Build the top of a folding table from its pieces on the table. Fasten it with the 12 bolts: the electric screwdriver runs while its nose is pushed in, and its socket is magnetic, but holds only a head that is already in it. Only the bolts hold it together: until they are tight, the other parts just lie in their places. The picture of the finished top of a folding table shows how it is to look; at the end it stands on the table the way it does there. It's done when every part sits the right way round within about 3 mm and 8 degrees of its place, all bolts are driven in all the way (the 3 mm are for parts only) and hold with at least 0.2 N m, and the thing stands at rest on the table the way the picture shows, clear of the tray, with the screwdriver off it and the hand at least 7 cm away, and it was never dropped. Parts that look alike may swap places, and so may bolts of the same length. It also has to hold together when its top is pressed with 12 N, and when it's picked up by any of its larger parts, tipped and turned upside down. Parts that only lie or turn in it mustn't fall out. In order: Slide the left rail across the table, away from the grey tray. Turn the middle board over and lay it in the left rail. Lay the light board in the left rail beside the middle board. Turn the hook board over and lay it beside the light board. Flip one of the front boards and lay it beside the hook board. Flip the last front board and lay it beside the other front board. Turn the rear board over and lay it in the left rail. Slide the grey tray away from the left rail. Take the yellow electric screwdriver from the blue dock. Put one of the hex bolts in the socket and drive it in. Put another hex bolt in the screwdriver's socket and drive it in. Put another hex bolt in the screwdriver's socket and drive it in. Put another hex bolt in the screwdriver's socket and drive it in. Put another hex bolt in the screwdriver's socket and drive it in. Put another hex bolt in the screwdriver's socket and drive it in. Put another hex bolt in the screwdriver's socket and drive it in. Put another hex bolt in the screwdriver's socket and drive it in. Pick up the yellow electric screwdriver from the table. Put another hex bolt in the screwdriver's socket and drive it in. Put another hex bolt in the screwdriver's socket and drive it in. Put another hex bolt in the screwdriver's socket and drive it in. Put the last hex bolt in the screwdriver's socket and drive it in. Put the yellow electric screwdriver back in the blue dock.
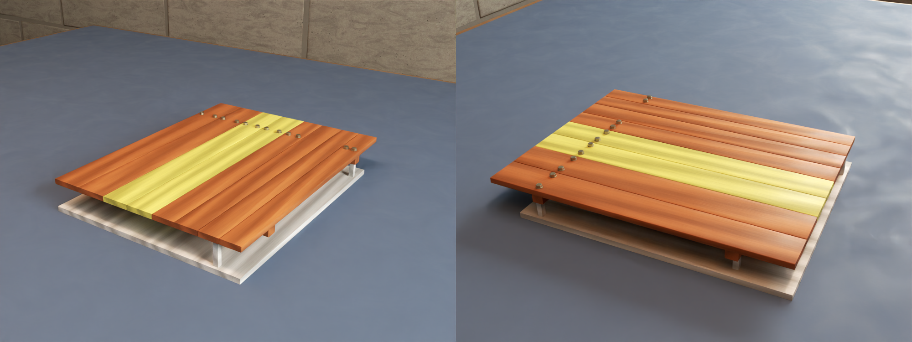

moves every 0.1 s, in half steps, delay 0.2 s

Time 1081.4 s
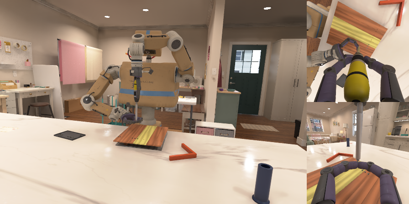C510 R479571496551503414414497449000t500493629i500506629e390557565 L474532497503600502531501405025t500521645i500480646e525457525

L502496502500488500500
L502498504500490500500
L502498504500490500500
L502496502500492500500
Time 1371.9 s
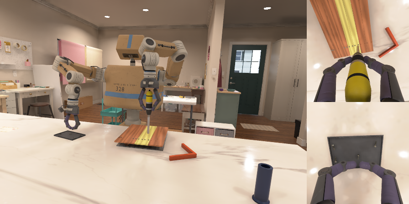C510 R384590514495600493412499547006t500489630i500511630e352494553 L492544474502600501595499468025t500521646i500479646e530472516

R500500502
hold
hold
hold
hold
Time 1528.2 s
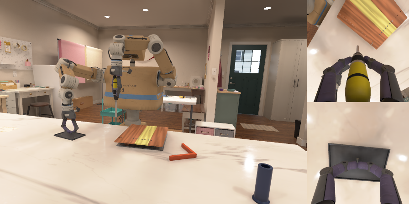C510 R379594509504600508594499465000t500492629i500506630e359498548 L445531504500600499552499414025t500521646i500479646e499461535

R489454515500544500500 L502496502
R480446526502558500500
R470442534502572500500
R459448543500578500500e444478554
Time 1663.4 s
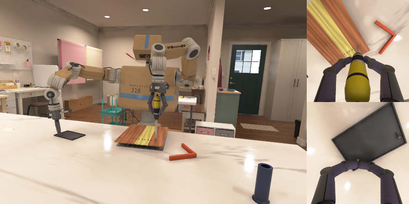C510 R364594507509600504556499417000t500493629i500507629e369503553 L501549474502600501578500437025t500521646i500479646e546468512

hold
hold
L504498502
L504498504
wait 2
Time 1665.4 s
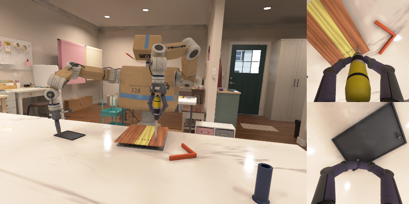C510 R364594507509600504556499417000t500493629i500507629e369503553 L501550474501600501578500437025t500521646i500479646e546468511

hold
hold
Le501558464
hold
hold
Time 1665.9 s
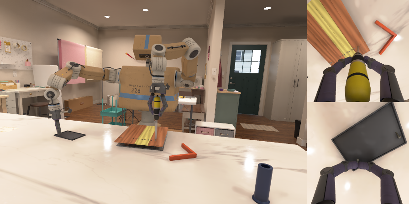C510 R364594507509600504556499417000t500493629i500507629e369503553 L501550474501600501578500437025t500521646i500480646e546468511

L504504504
L502508504e494502500
L502508504
L502504504
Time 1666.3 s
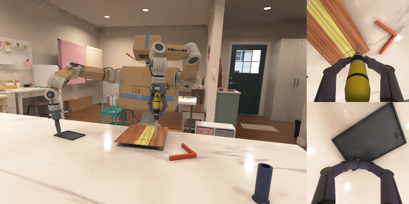C510 R364594507509600504556499417000t500493629i500507629e369503554 L501550474501600501578500437025t500521646i500479646e548475507

L504504502e494498502
L504506502
L504506504
L504508504e494500502
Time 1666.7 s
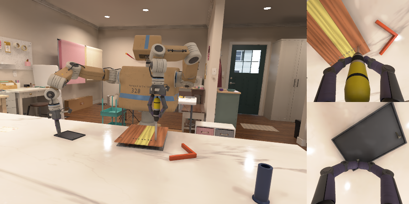C510 R364594507509600504556499417000t500493629i500507629e369503554 L501552474501600501578499437025t500521646i500479646e548475507

hold
R502496502 L502504502e492498503
L502506502
hold
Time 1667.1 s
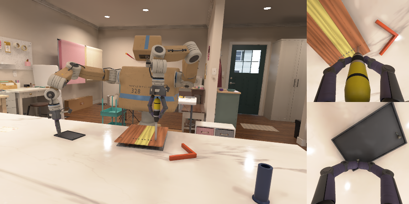C510 R364594507509600504556499417000t500493629i500507629e369503553 L501552474501600501578499437025t500521646i500479646e548474508

Le494500500
hold
hold
hold
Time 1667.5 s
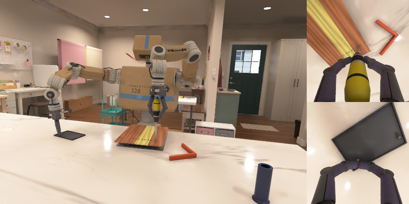C510 R364594507509600504556499417000t500493629i500507629e369503553 L501553474501600501578500437025t500521646i500479646e547473508

L502506504
hold
hold
hold
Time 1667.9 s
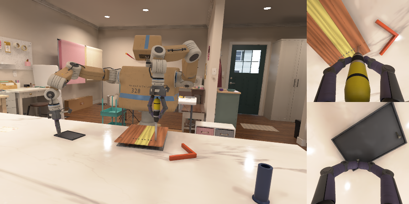C510 R364594507509600504556499417000t500493629i500507629e369503553 L501553474501600501578499437025t500521646i500479646e547472509

L504506502
hold
hold
hold
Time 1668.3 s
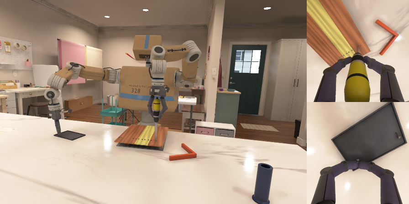C510 R364594507509600504556499417000t500493629i500507629e369503553 L501553474501600501578499437025t500521646i500479646e547472509

hold
L504506504
hold
hold
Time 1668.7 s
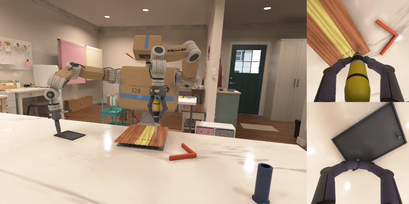C510 R364594507509600504556499417000t500493629i500507629e369503553 L501553474501600501578499437025t500521646i500479646e547472509

hold
L502506502
hold
hold
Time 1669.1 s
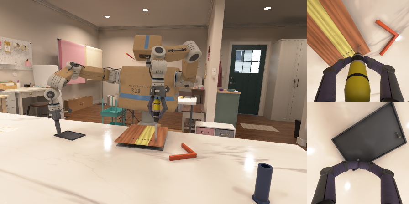C510 R364594507509600504556499417000t500493629i500507629e369503553 L501553474501600501578500437025t500521646i500479646e547472508

hold
L504506504
hold
hold
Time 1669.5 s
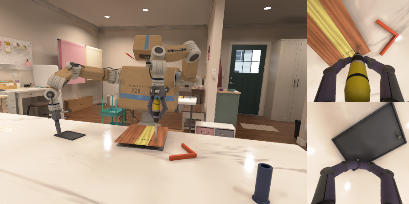C510 R364594507509600504556499417000t500493629i500507629e369503553 L501553474501600501578500437025t500521646i500479646e547473508

hold
hold
hold
hold
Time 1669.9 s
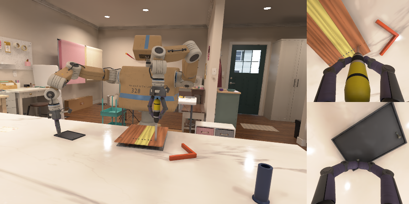C510 R364594507509600504556499417000t500493629i500507629e369503553 L501553474501600501578500437025t500521646i500479646e548473508

hold
hold
hold
hold
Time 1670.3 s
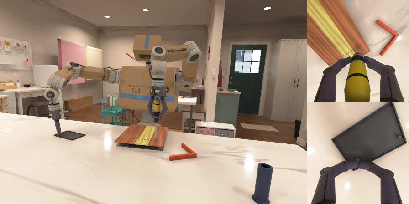C510 R364594507509600504556499417000t500493629i500507629e369503553 L501554474501600501578500437025t500521646i500479646e548473508

hold
hold
hold
hold
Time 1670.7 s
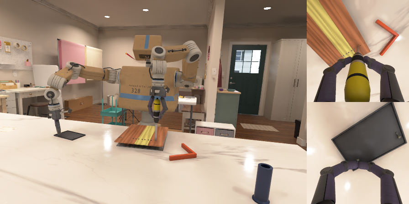C510 R364594507509600504556499417000t500493629i500507629e369503553 L501554474501600501578500437025t500521646i500479646e548473508

hold
hold
hold
hold
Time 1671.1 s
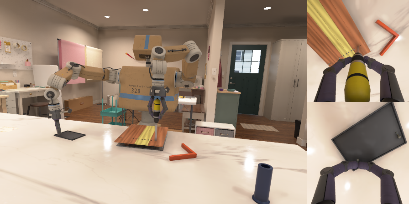C510 R364594507509600504556499417000t500493629i500507629e369503553 L501554474501600501578500438025t500521646i500479646e548473508

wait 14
R502492504500504500500
R504482504500508502500
R509470507500514502500 L500502504498500496500
R515456511500520500500 L497500508496500494500
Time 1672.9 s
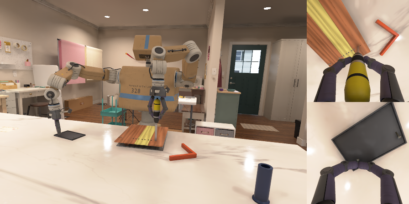C510 R364594507509600504555499416000t500493629i500507629e369503554 L501554474501600501578500437025t500521646i500479646e548473508

R521446516500530500500 L493500513493500490500
R532440524500538500500 L489502515489500487500
R544444531502540498500e484466533 L483504519487500485500
R557450538502542498500 L480506522485500481500
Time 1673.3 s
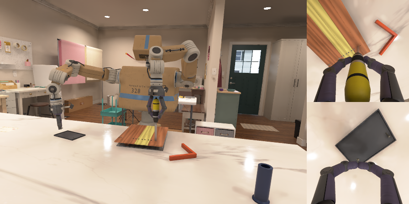C510 R366585509509600502541499409000t500493629i500507629e366498558 L500553475505600498578495437025t500521646i500479646e545472509

R562456546502544498500e483468539 L482506521485500481500e432494529
R554460552500546496500 L481506519485500481500
R542462557499548490500e476480556 L485504517487500485500
R521466561499548486500 L491502513491500489500
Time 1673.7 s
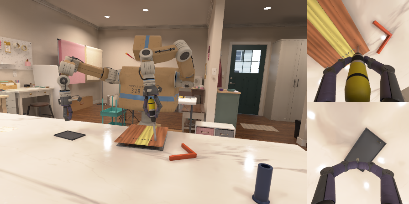C510 R377575517509600499512498401000t500493629i500507629e362492567 L496554478518598488576479439025t500521646i500479646e534470514

R500466560499548480500 L497496508493500492500
R483466563496546474500i500497499 L500488504
R474470560492540473500 L504480502500500500500i500533483
R476474556490534475500 L508472499502500504500
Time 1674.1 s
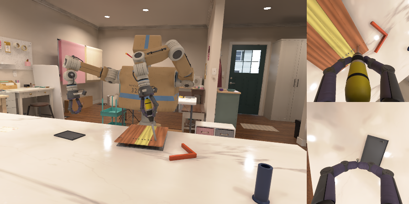C510 R382568530517598493475497403000t500493629i500507629e354491583 L493555480526595481573468440025t500521646i500479646e526470518

R483482547490526477500 L512470495507500510500
R491486537488520479500 L517474491511500513500
R498490528489516481500 L523474484513500515500
R505492520489510481500 L525472482515500519500
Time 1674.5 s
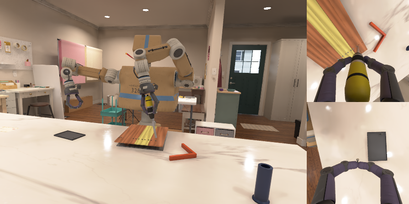C510 R377563542532592479451497413000t500493629i500507629e349502606 L494550480523596483574471440025t500521646i500479646e529468518

R513496515489506483500 L521472484515502519500
R523500508489502483500 L516474493513504517500
R528502502489498483500 L502474502511506515500
R534504495489496483500 L487474513509510511500
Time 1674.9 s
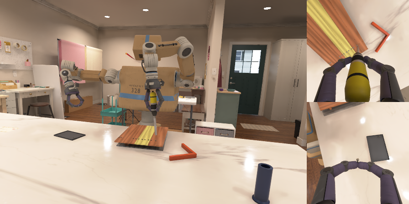C510 R378562546542585468443497418000t500493629i500507629e350512618 L498545476511599494577488437025t500521646i500479646e539466515

R541506491489496483500e503520510 L472474526506514506500
R545508487489494483500 L461474537504518502500
R551510482489494485500 L453472542502518502500e464486529
R556510478489494485500 L451474542500520502500
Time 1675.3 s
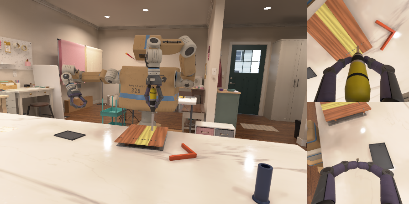C510 R386564545553576463444498417000t500493629i500507629e351517623 L495540479502600500573498431025t500521646i500479646e541465516

R562512473489492483500 L451476542500520500500
R562512469489492483500 L453476542500520500500
R562512469489494483500 L459478537500518500500
R566512467489496483500 L466482533500514502500
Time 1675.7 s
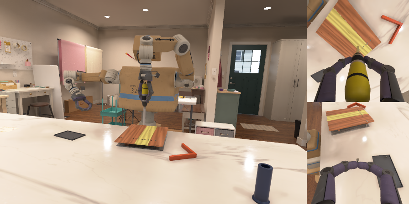C510 R398567539564566461449498414000t500493629i500506629e350516621 L484535488502600500562499421025t500521646i500479646e533462522

R570514465489496483500e492486446 L476484524500510502500
R573514462489496485500e493496436 L485488517500506500500
R573512462489496485500 L493492511500504500500e488498507
R573510460489498483500e500510424
